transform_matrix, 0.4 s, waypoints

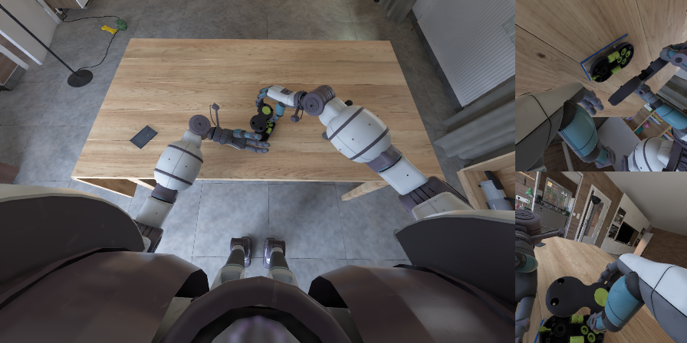R 641 -7 887, 10 38 -92, 68 65 34, 67, tips 22 15 153, 34 103 155, 9 102 155. L 477 8 887, -26 -93 26, -12 30 95, 89, tips 21 -3 153, 34 -112 155, 9 -113 154. Base. Camera 108 3 1504, 36 2 -93, 6 -100 0
right matrix: -0.729 0.676 0.105 0.641 0.658 0.652 0.377 -0.007 0.186 0.344 -0.920 0.887; gripper: 0.067; thumb: 0.022 0.015 0.153; index: 0.034 0.103 0.155; middle: 0.009 0.102 0.155
left matrix: 0.958 -0.123 -0.260 0.477 -0.215 0.299 -0.930 0.008 0.192 0.946 0.260 0.887; gripper: 0.089; thumb: 0.021 -0.003 0.153; index: 0.034 -0.112 0.155; middle: 0.009 -0.113 0.154
base: 0.000 0.000 0.000

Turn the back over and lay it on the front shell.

right matrix: -0.705 0.709 0.013 0.644 0.709 0.703 0.054 -0.020 0.029 0.047 -0.998 0.857; gripper: 0.053; thumb: 0.023 0.039 0.150; index: 0.033 0.090 0.154; middle: 0.009 0.090 0.153
left matrix: 0.958 -0.123 -0.260 0.477 -0.214 0.299 -0.930 0.008 0.192 0.946 0.260 0.888; thumb: 0.021 -0.004 0.153
